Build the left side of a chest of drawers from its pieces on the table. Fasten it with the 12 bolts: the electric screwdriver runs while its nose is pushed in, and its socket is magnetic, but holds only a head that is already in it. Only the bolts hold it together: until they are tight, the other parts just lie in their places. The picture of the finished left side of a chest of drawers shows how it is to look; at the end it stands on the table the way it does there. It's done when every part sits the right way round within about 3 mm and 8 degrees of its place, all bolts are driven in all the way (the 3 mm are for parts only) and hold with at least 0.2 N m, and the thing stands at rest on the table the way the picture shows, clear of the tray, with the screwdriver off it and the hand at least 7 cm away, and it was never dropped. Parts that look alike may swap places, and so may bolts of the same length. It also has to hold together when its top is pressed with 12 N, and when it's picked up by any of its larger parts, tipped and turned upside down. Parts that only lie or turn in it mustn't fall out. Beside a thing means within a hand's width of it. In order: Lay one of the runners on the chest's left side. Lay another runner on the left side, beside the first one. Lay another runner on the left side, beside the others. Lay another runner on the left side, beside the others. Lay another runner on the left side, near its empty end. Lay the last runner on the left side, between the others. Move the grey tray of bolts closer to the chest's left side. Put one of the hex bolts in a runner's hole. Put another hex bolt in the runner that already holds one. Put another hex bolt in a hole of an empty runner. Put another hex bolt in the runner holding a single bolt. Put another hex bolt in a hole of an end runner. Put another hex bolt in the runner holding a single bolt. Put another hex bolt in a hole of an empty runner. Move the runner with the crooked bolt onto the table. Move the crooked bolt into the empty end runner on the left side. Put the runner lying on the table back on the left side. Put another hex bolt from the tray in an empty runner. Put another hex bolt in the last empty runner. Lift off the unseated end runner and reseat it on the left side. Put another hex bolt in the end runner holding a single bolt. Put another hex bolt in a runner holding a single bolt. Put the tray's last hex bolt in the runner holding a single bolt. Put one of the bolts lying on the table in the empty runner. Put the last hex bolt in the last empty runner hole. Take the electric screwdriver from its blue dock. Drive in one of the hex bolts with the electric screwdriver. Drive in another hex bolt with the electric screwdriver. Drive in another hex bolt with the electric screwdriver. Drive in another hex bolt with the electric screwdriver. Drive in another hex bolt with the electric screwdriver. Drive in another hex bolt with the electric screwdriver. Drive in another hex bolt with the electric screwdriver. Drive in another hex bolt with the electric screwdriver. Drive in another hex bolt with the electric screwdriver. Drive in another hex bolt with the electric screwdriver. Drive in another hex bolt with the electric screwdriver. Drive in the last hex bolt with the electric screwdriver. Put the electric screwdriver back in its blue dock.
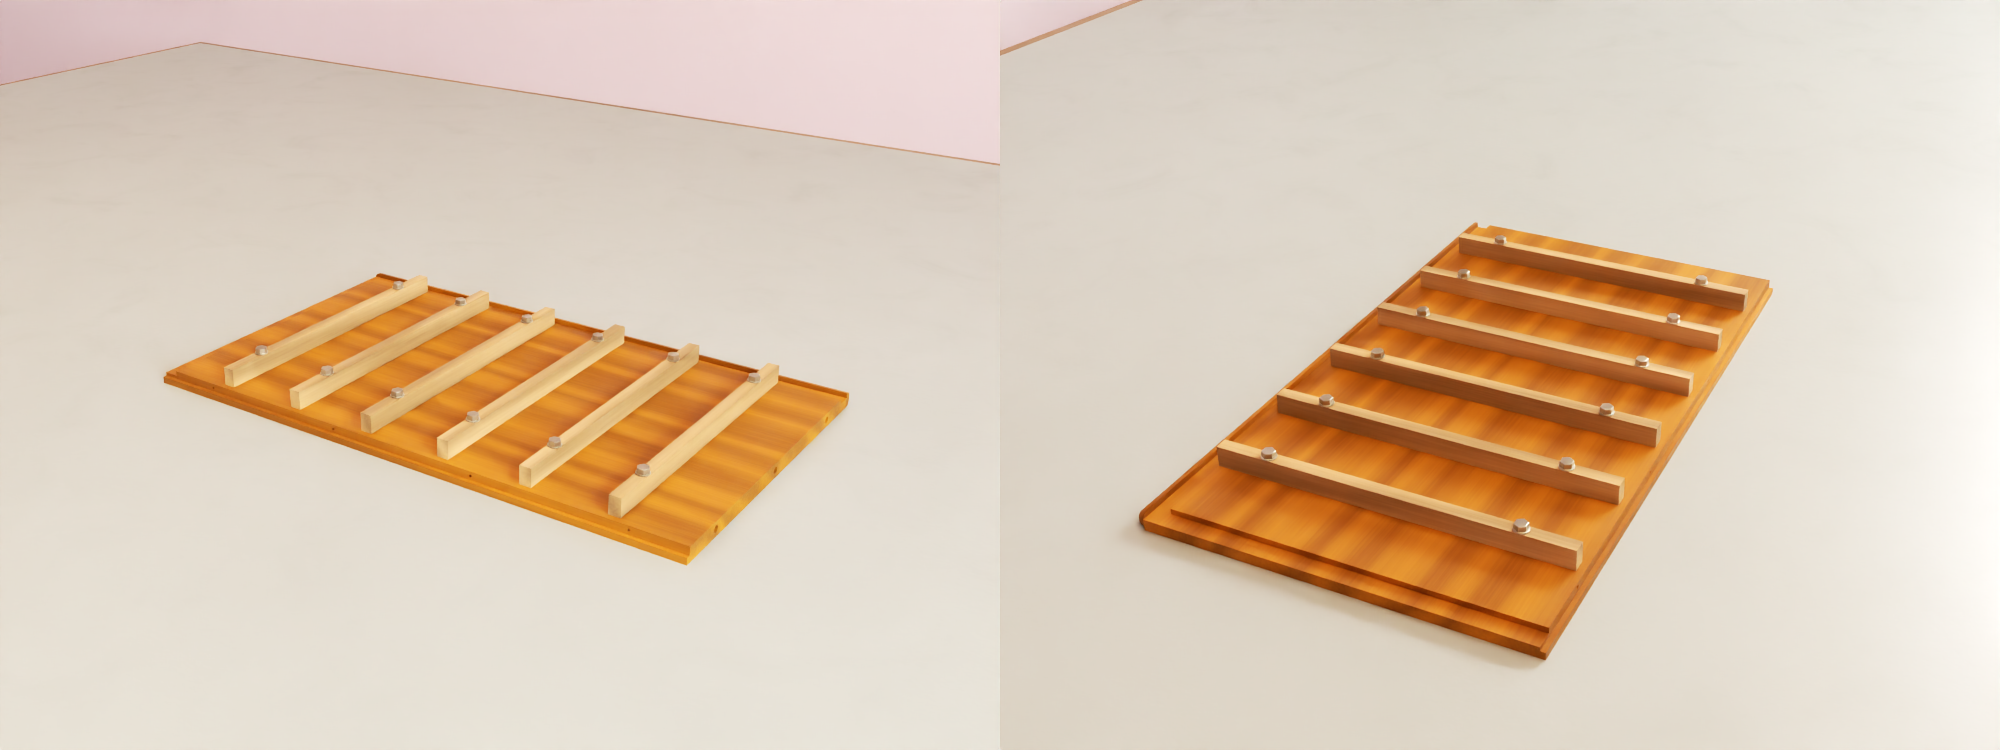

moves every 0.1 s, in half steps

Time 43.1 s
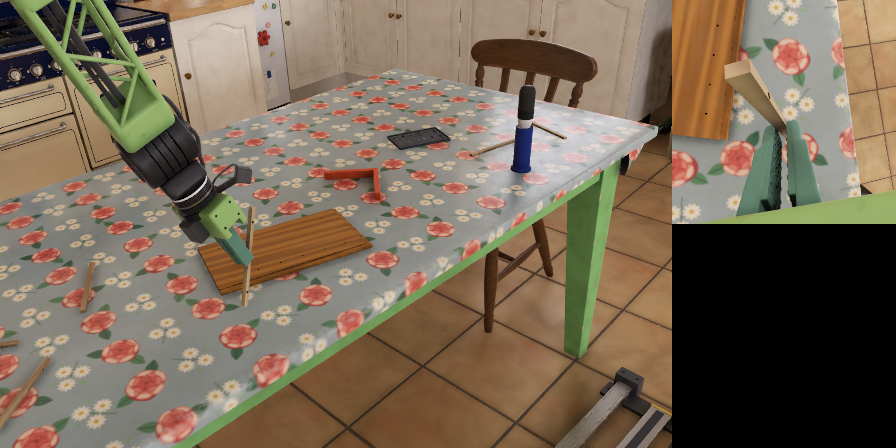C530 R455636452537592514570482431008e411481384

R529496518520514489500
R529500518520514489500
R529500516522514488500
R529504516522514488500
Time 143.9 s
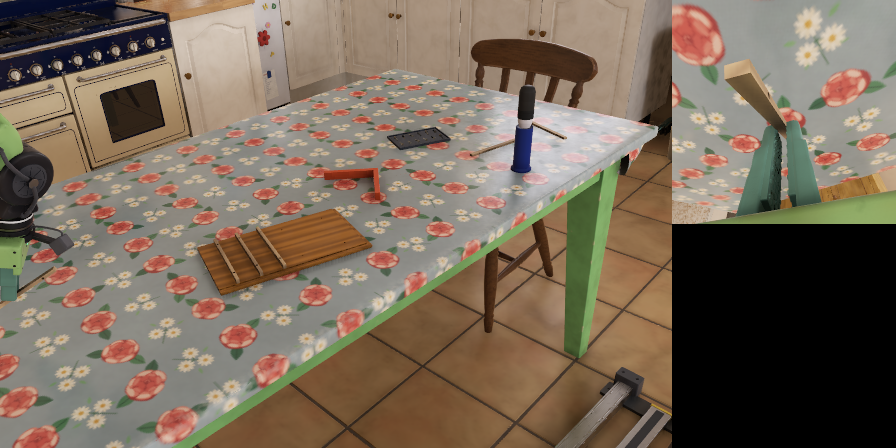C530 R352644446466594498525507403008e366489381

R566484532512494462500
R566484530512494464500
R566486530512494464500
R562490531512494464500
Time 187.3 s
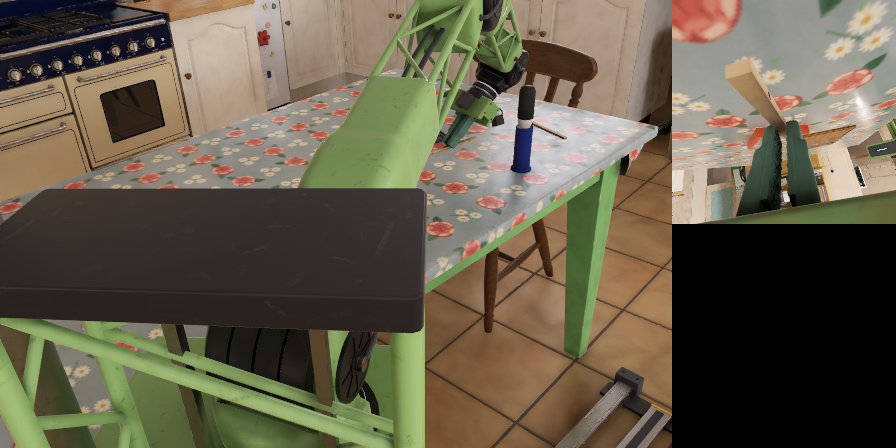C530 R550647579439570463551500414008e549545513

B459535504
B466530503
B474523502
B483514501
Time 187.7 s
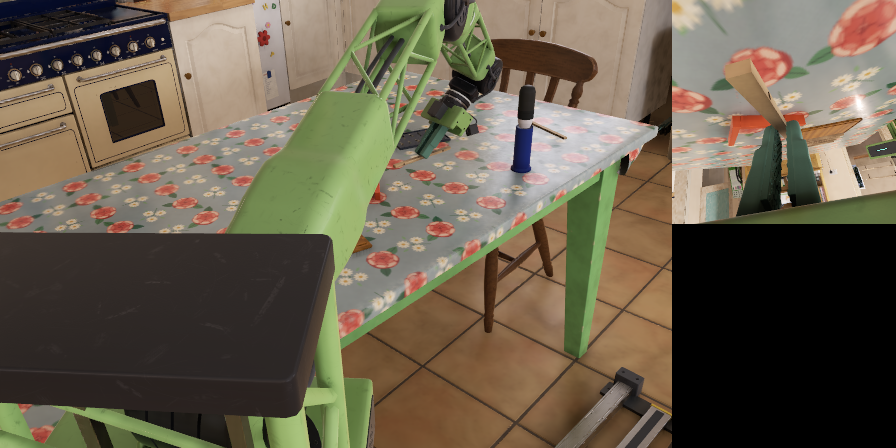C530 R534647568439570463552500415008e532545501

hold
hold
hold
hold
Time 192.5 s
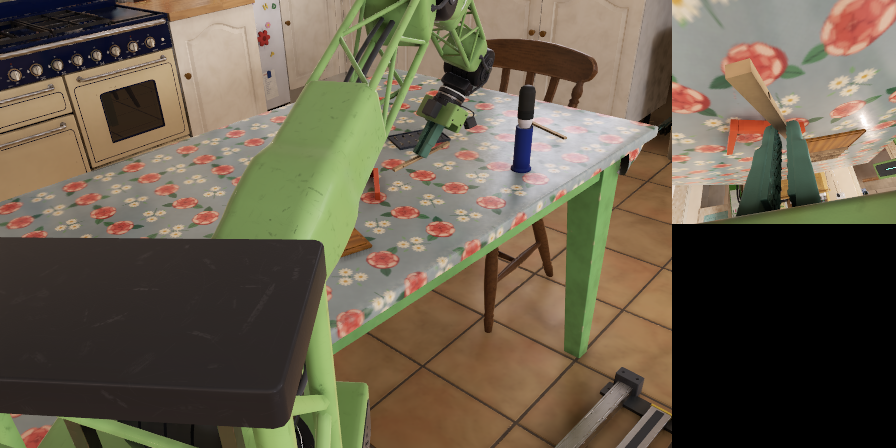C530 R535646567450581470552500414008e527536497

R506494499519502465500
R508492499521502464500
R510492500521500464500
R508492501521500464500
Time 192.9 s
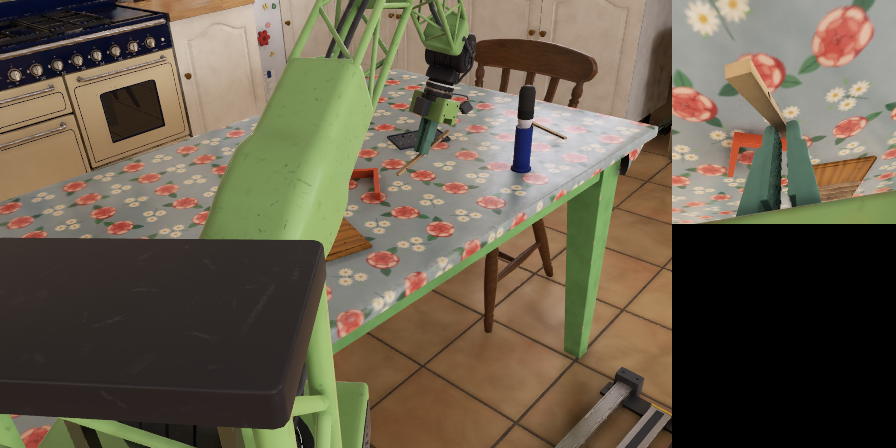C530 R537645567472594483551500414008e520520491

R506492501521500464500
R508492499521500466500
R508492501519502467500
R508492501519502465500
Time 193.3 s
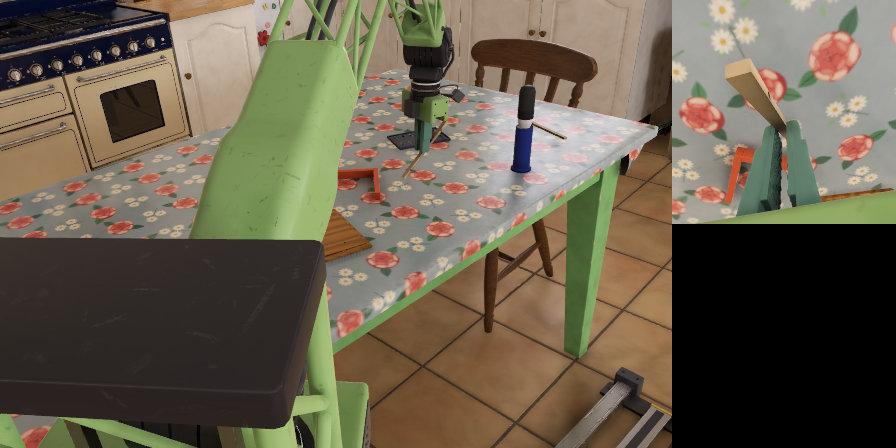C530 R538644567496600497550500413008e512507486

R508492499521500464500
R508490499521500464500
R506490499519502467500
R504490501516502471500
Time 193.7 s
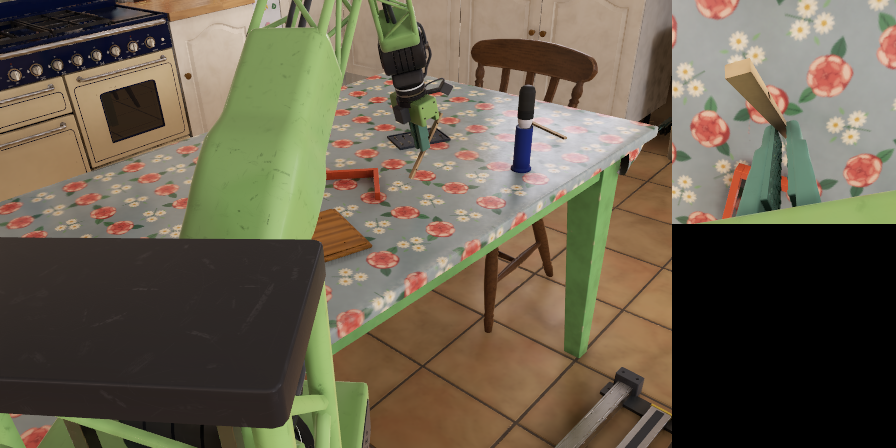C530 R540642567520597512550500413008e503498483

R504492501514500473500
R504494501514500475500
R504492499513502478500
R506492499511502480500
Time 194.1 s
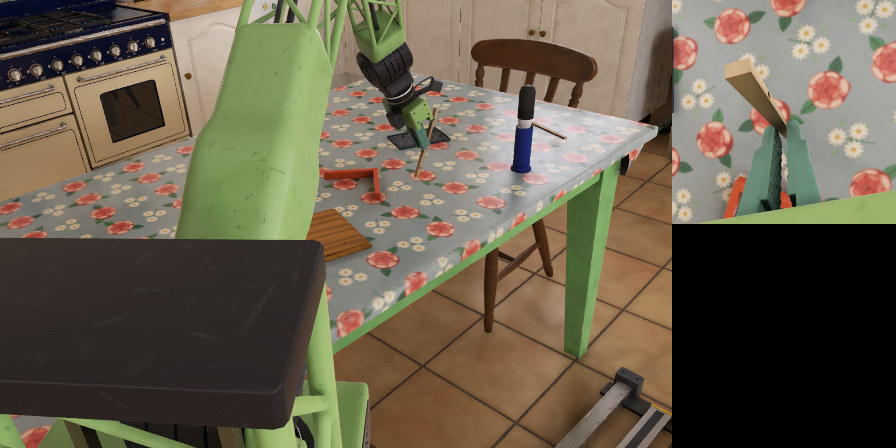C530 R541640567537591521549500413008e498495482

R504494501511500478500
R506496499513500478500
R506494499513500478500
R506494501513500478500
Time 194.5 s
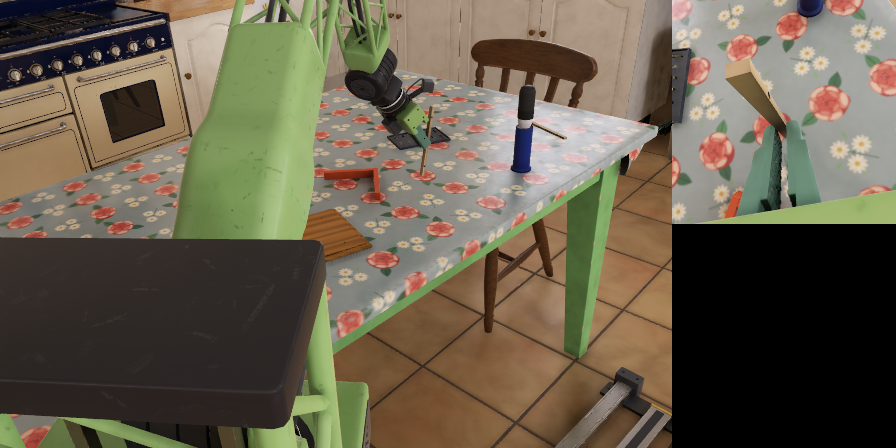C530 R542639567550582528549500413008e494494482

R504500501513502478500
R506506501511502480500
R506514499508500487500
R504518499505500491500
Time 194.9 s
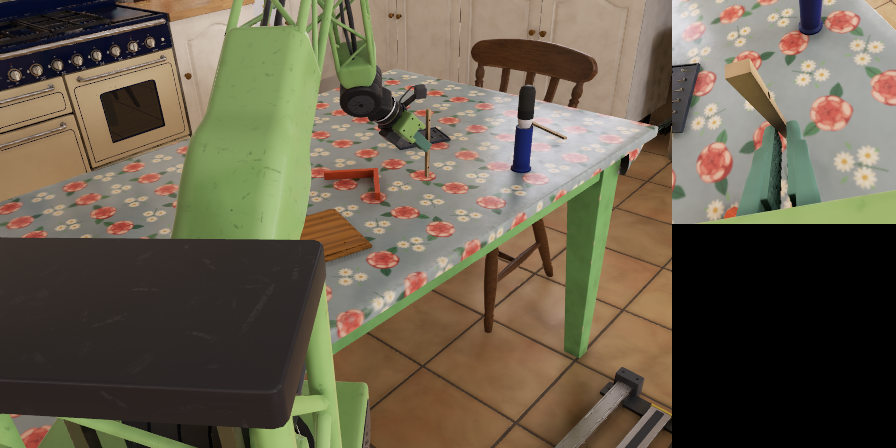C530 R543640567560573534549501413008e492497485

R502516500
R500512500
R500506500
R498506500
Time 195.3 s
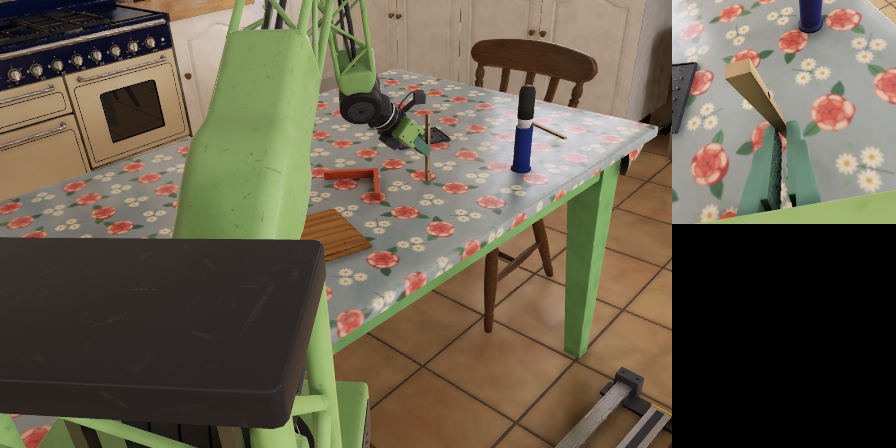C530 R543643567561572534549500413008e491499486

R498504500
R500502502
R500502502
hold
hold
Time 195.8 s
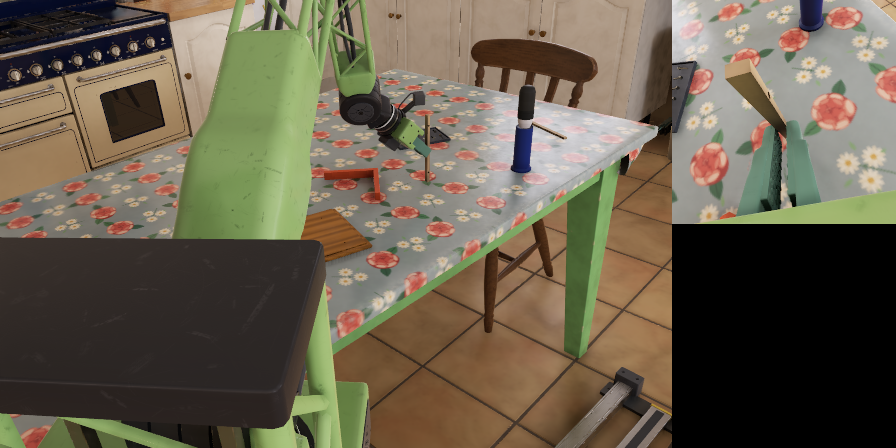C530 R543643567561572534549500413008e491500487

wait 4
R500500500502500500522
hold
R500500500500500500500
hold
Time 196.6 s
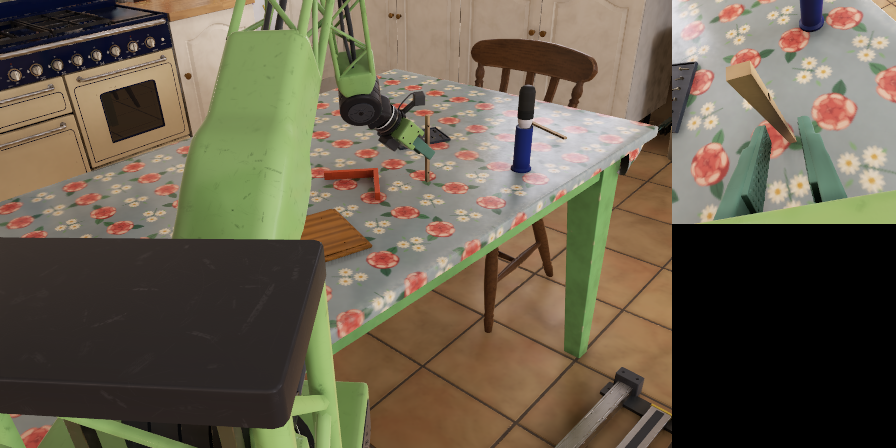C530 R543643567561572535549501413029e491500487

hold
hold
R500500498500502500500
R500500498500506500500
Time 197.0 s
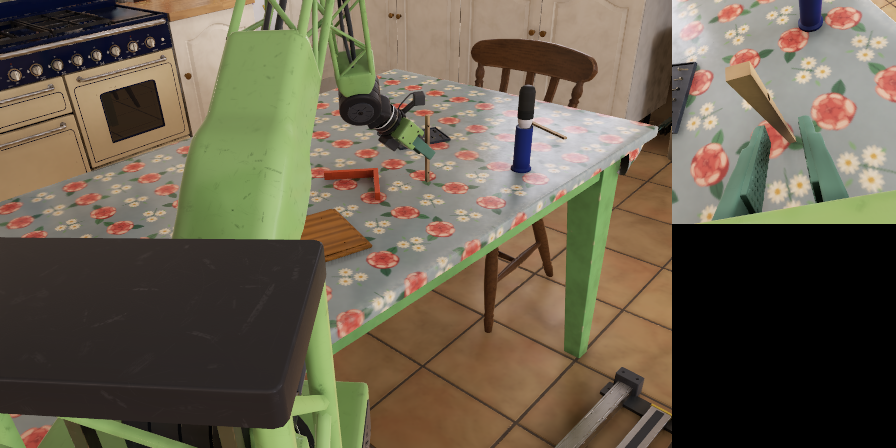C530 R543643567561572534548501412030e491500487

R500500498500514500500
R500500500500522500500
R500500500500528500500
R500500500500534500500
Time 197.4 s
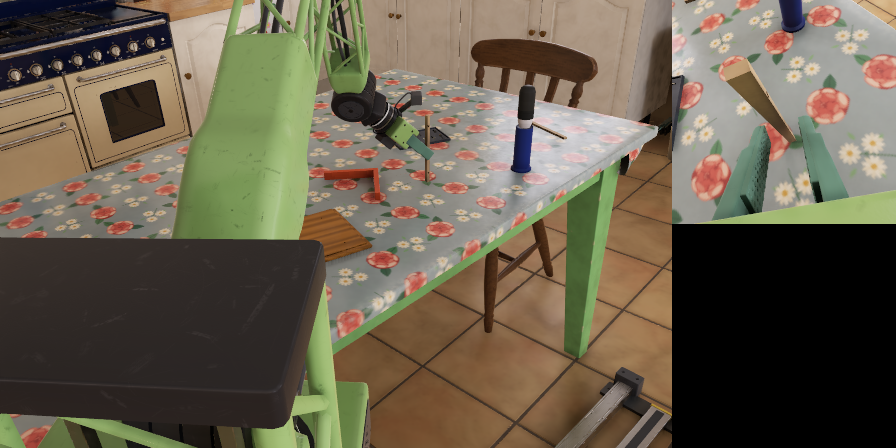C530 R543643567565572525535501406030e489502489

R502500500500538500500
R502502500500538500500
R500502498500538500500
R500500498498538498500
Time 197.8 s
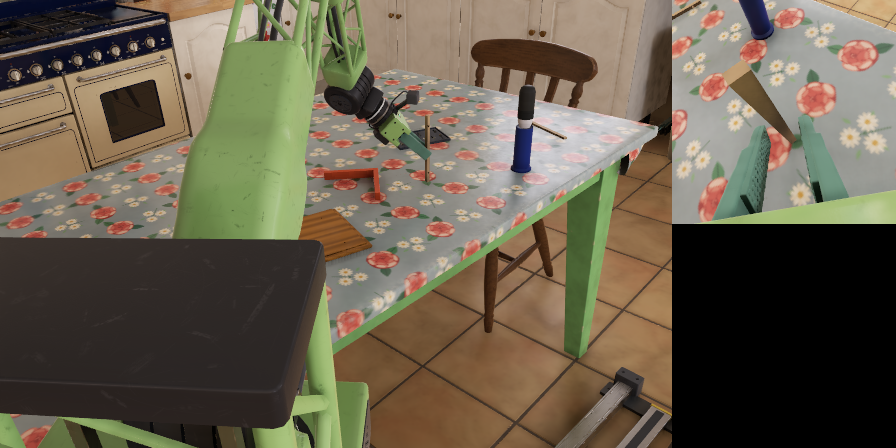C530 R543643566569572504504501400030e487507493

R500500498498540498500
R500502500500540500500
R500500500500538500500
R502502498500538500500
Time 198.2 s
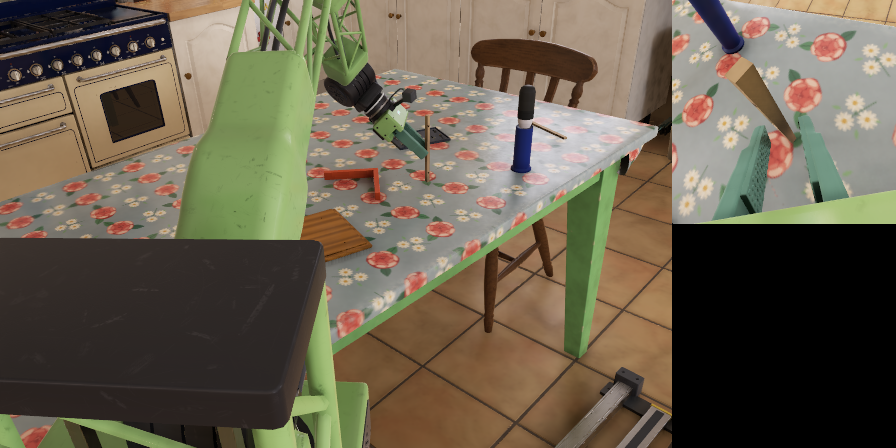C530 R542644566567572484476501403030e487514498

R502502498500538498500
R502500498500538498500
R500500498500538500500
R500500498500538500500
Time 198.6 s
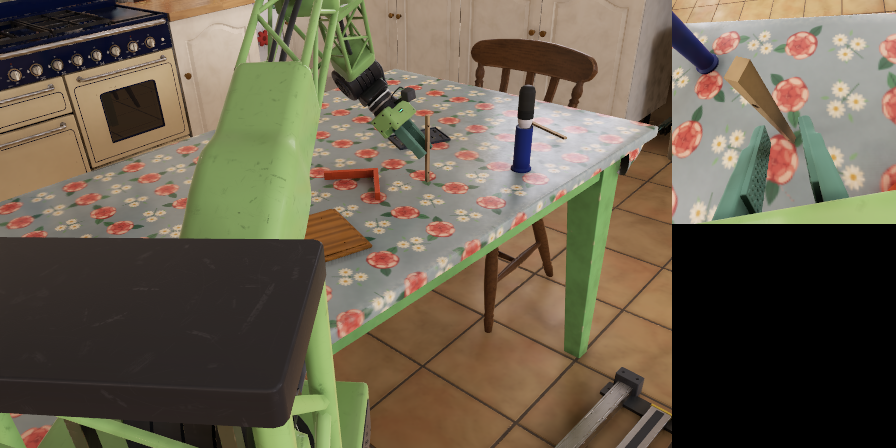C530 R542643566560572466449501414030e489522502

R500500498500538500500
R500504498498540500500
R500500498498540500500
R500502498500538500500
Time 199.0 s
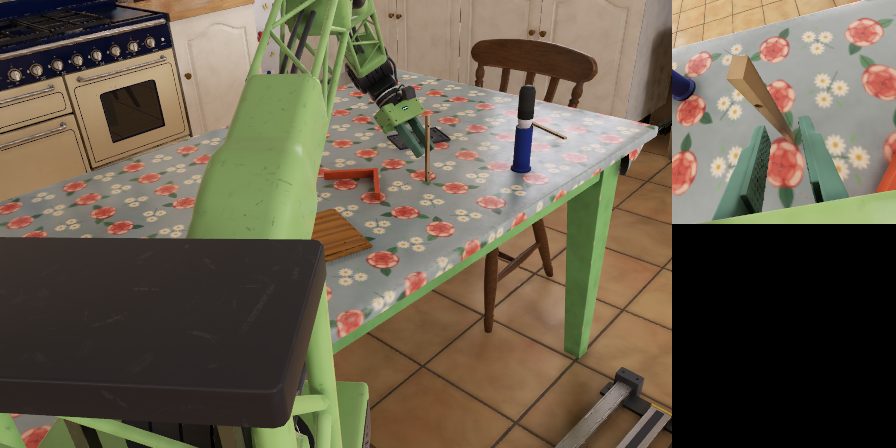C530 R542644566548572449427500432030e493531505

R500500498500536500500
R500500498500532500500
R498500500500524500500
R500498498500518500500
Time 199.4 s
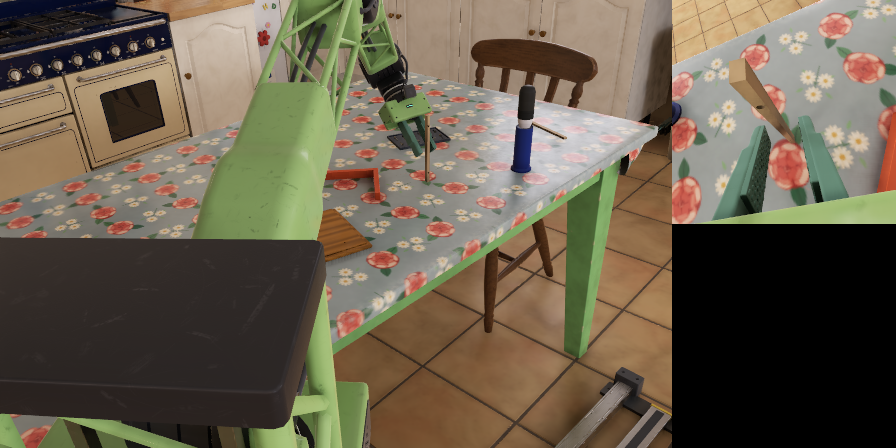C530 R541643566536572441414501448030e497538507

R500502498498510500500
hold
hold
hold
hold
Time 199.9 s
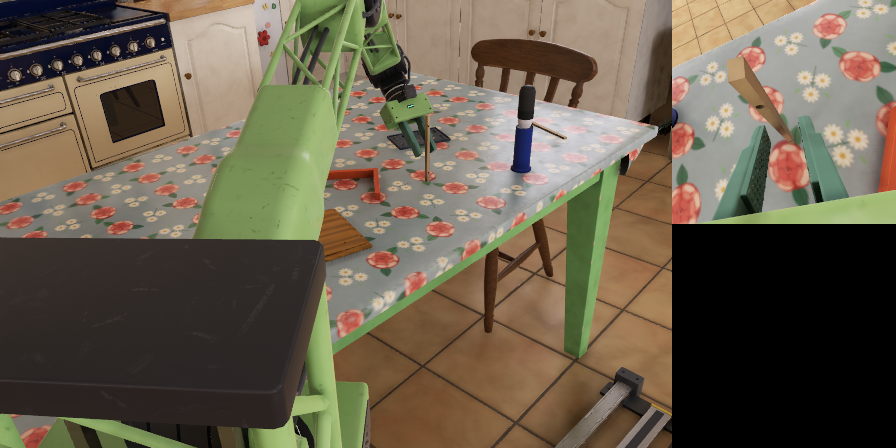C530 R541644565534572439413500451030e498539508

hold
hold
hold
R500500500500500500470
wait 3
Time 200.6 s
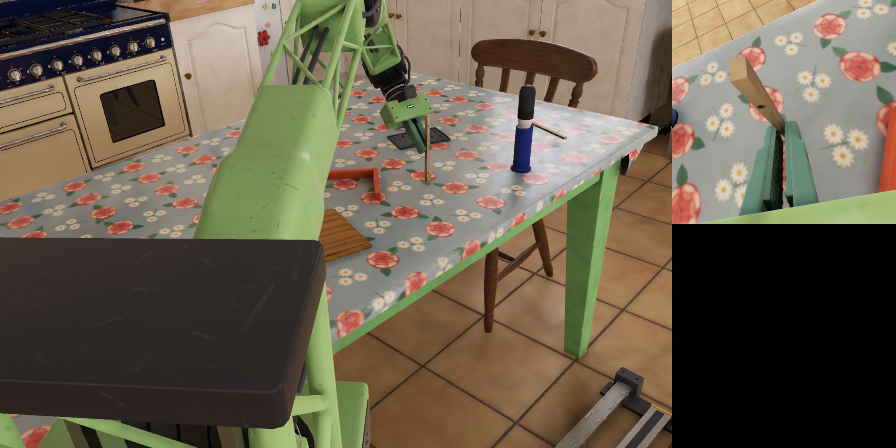C530 R541644565534572439413500451005e498539508

hold
hold
hold
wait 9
R500496500
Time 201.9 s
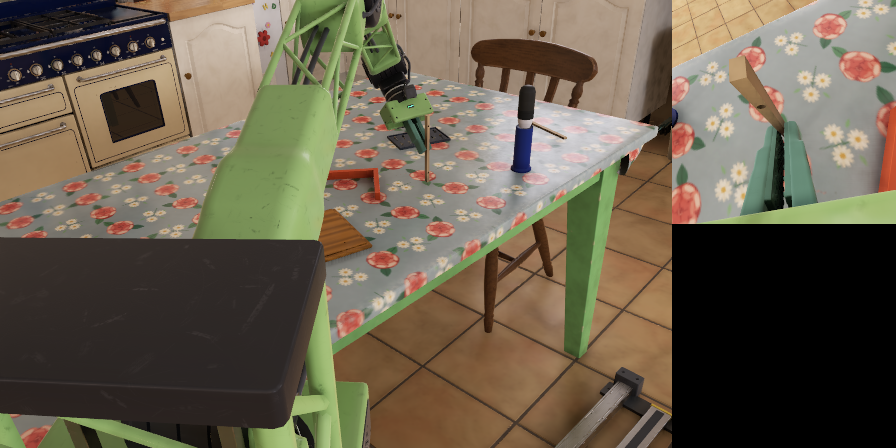C530 R541644565534572439413500451004e498539508

R500490500
R500480498
R500468498502500500500
R493460495504500501500
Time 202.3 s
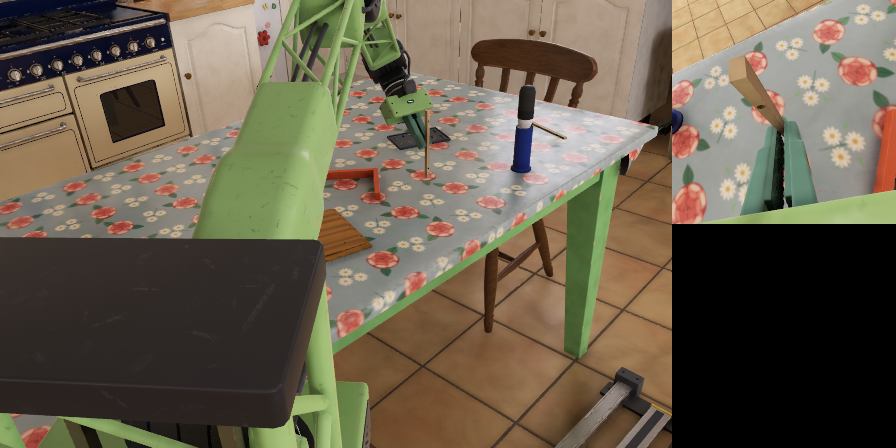C530 R541640565534572440413501451004e498536507

R484458488511502504500
R475464480518502509500
R465474473525502514500
R459486468531502517500
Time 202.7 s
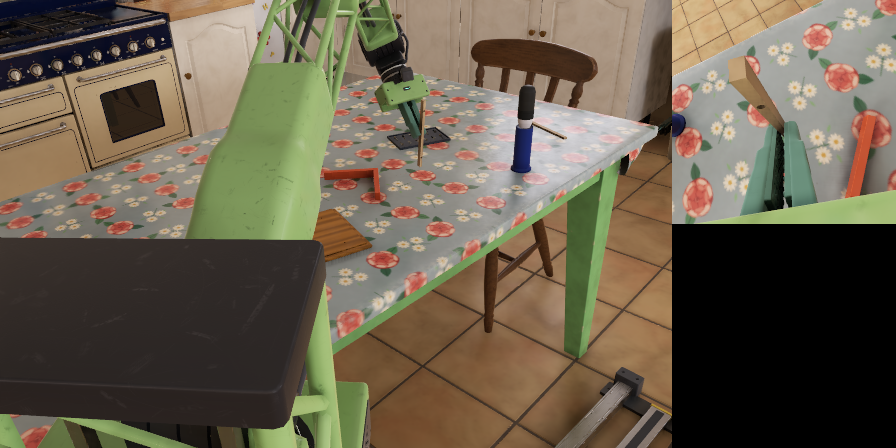C530 R536633561529581449412501452004e497520499

R454492463533502517500
R451494457535502519500
R449500459535502519500
R449504459535502519500
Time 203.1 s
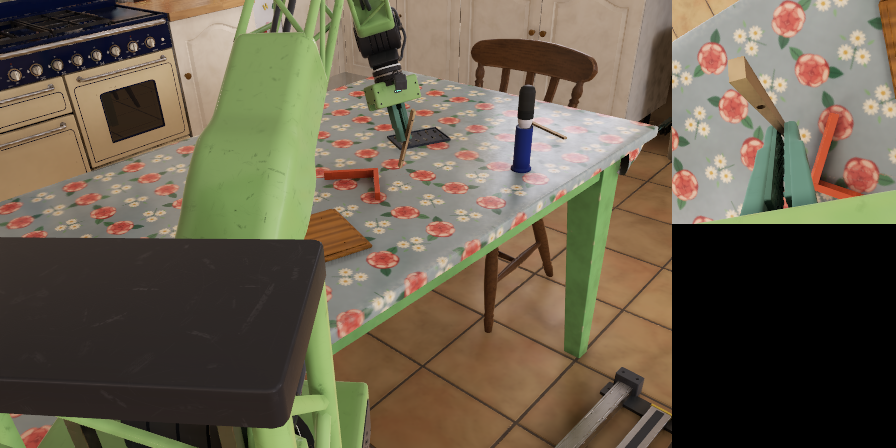C530 R526632553518594470412502453004e495499486

R447508462536500521500
R447510462536500521500
R447510460536502521500
R447514462533502519500
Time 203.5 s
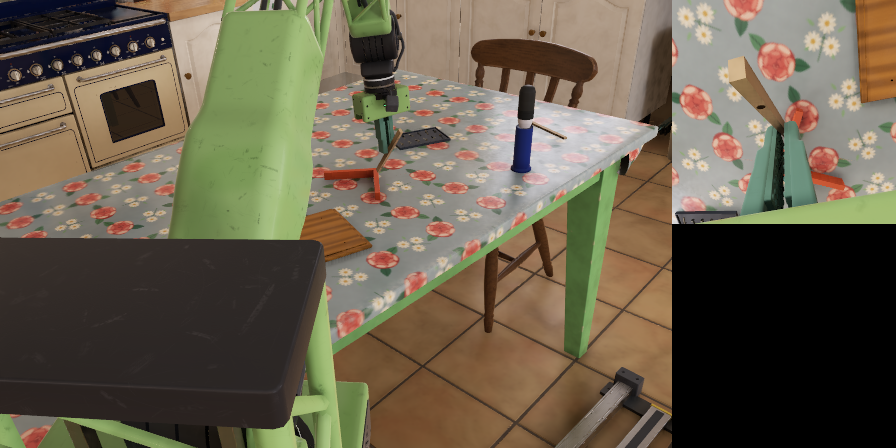C530 R516634545506600492411502454004e494485474

R454514463531502517500
R458512466529502516500
R470508474522500513500
R479506481515500508500
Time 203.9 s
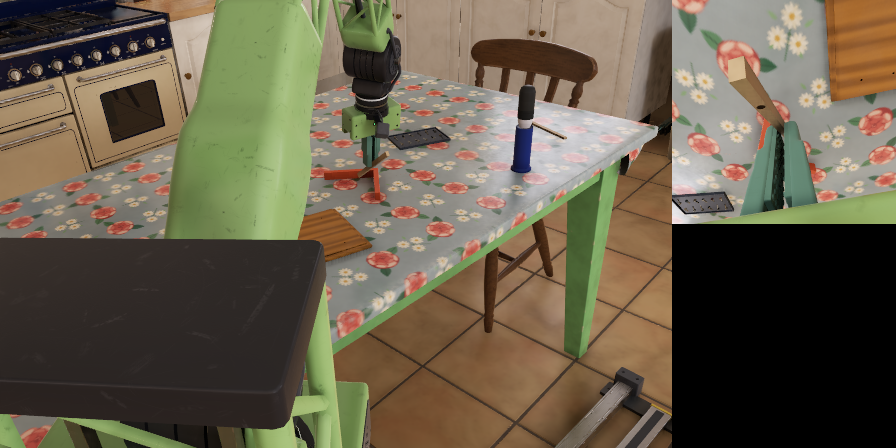C530 R506636537494598516411502455004e494478466

R482508487511500506500
R482506487511500506500
R482506487511500506500
R483506484511500506500
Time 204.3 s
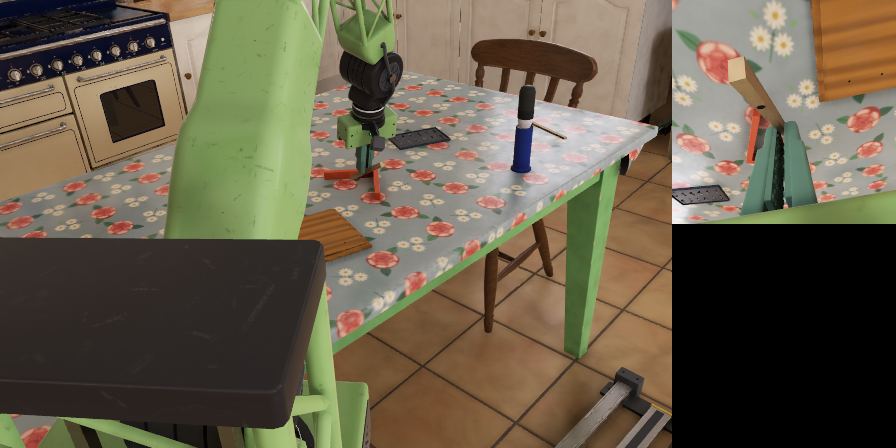C530 R502638535490597524411502455004e494476465

R484504486511500506500
R486504488509500505500
R486506488509500505500
R486504488509500507500
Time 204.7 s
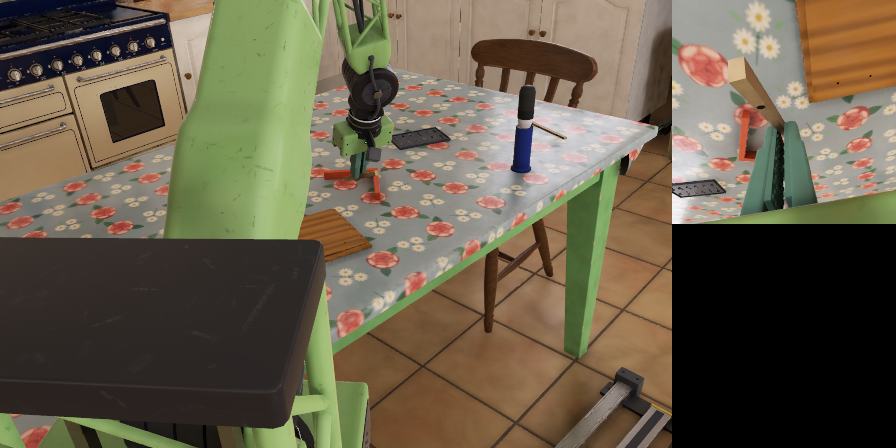C530 R499639532486594532410501456004e495475464

R486504488509500507500
R486504488509500505500
R486506486509500505500
R483508484511500506500
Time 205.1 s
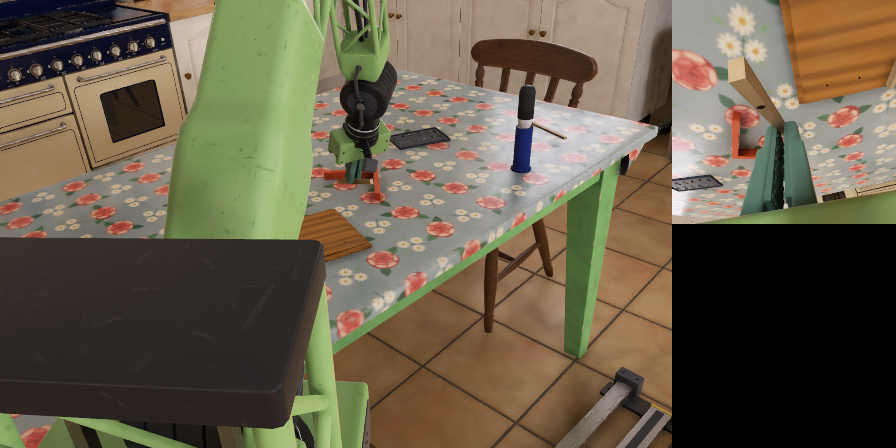C530 R496640529482591538410501456004e495475463

R479510483513502508500
R479512483515502508500
R479512483515500508500
R477516481518500509500
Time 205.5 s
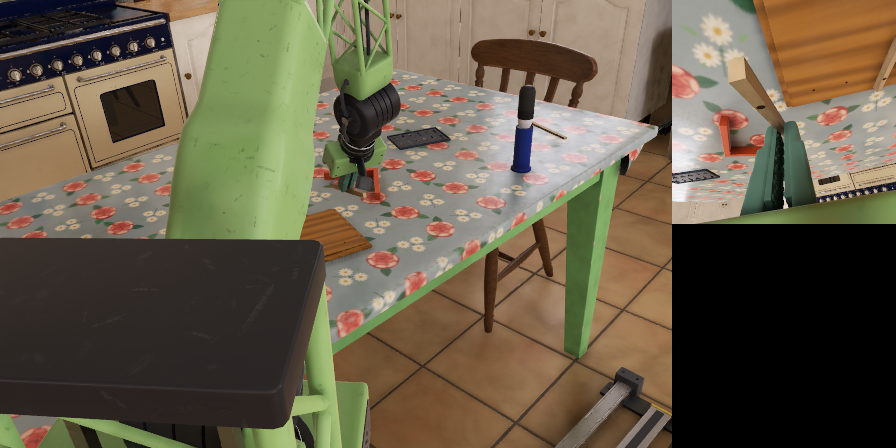C530 R491642526478585548410501457004e497477465

R468524475522500513500
R465536471527500514500
R470542474524500512500
R477540481518500509500
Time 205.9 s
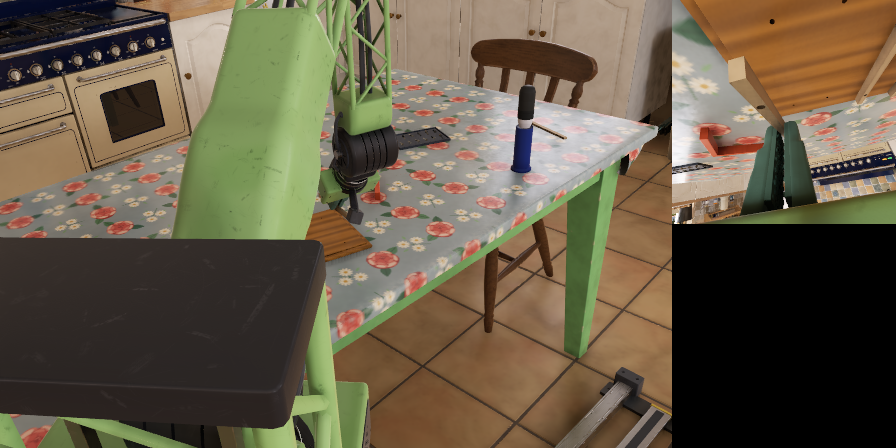C530 R485649520471574561410500457004e501486473

R486538488511500506500
R495534495
R500526498
R498514498
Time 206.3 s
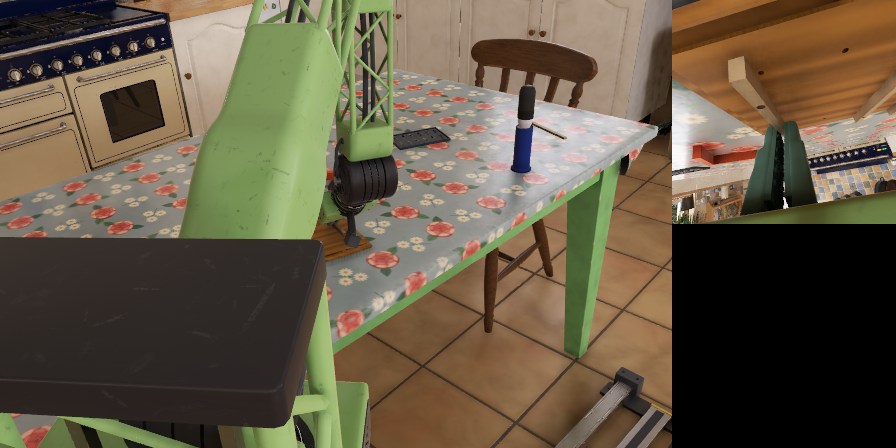C530 R483656519469570565410500457004e504495480

R498508498
hold
hold
R500500500
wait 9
R500502500
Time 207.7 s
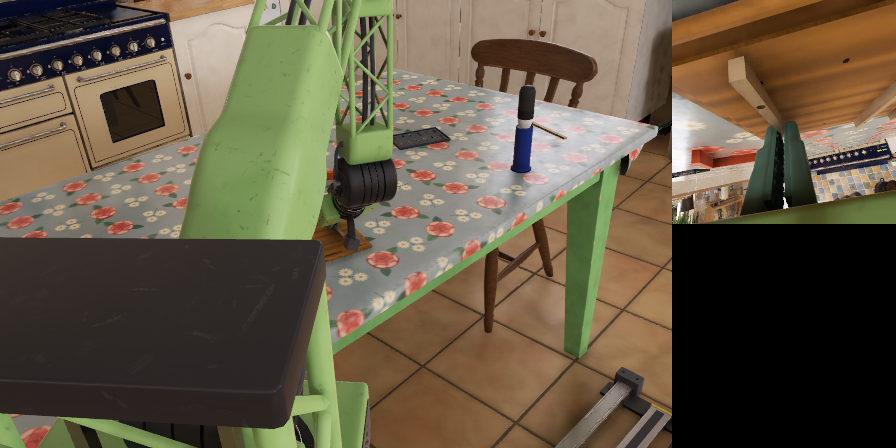C530 R483657518469570565410500457004e504496481

R500504500
hold
R498502500
R498502498
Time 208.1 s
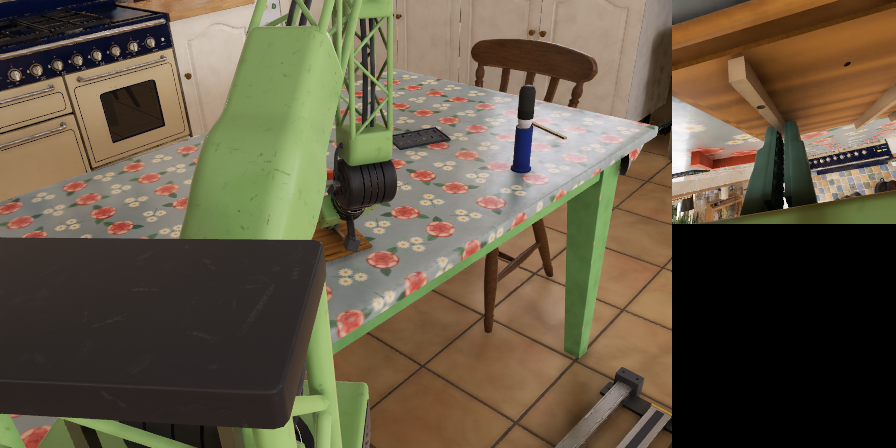C530 R483658518469570565410500457004e504497482

hold
R500504500
hold
hold
R500504500
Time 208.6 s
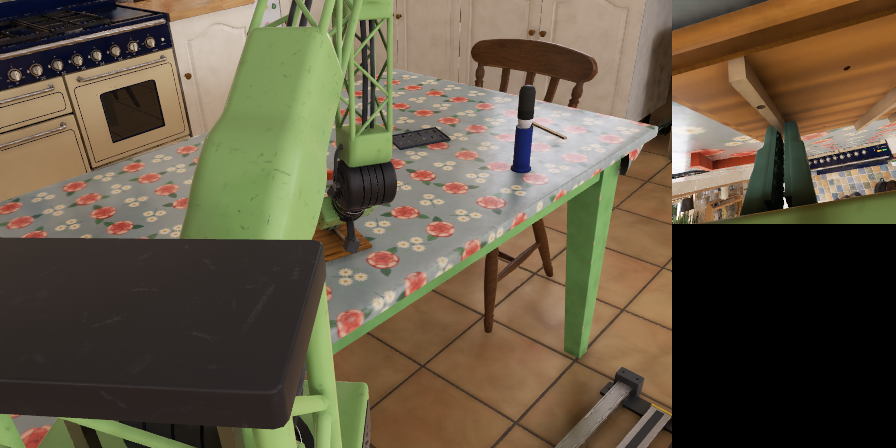C530 R483658518469570565410500457004e504498482

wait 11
R500504500
R500504500500500500514
R500504500500500500512
hold
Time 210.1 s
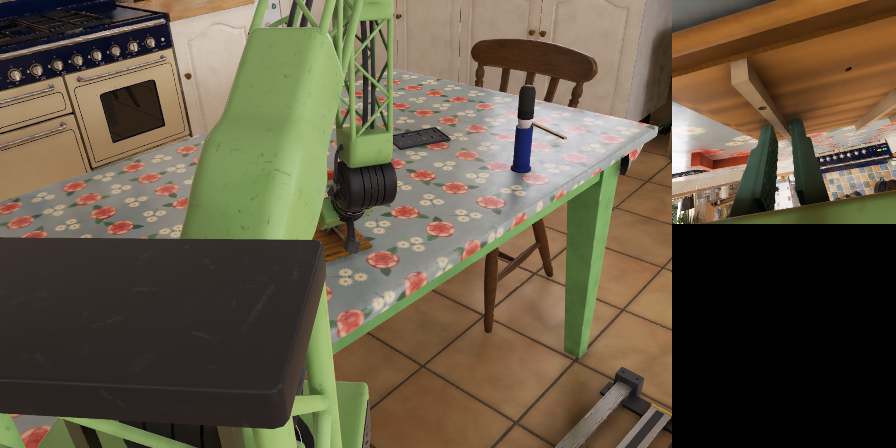C530 R483658518469569565410500457018e504498482

hold
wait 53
R498500500
R498496502
R498486502
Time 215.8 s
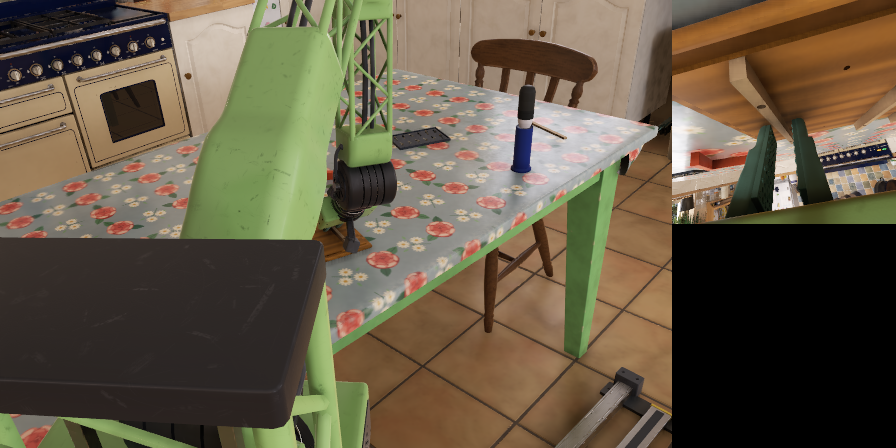C530 R482658518469569565410500457018e504497482

R500474500
R500468498
R500468500
R498474500
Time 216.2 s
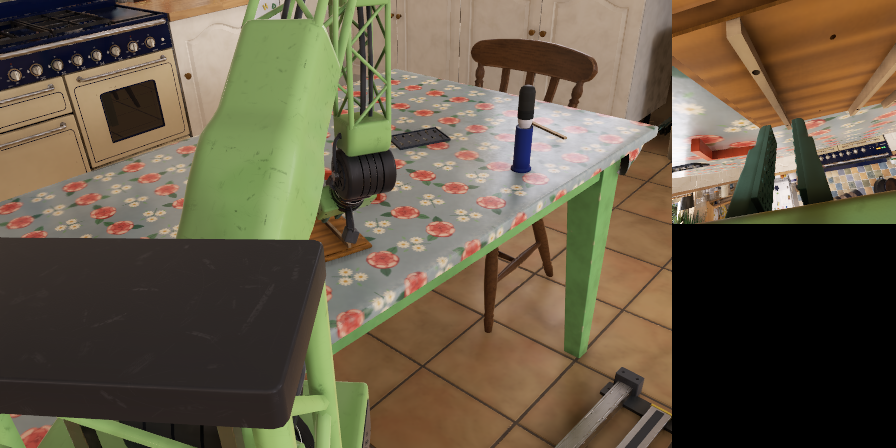C530 R482653518469569565410500457018e502491477

R498480500
R500488502
hold
R500498500
